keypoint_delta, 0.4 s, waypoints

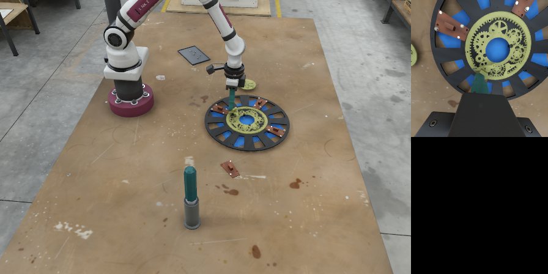R 98 767 971, 0 100 0, -20 0 -98, 0. Camera 1563, 0 69 72, 100 0 0

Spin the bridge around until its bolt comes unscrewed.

R516500489502500506501500497
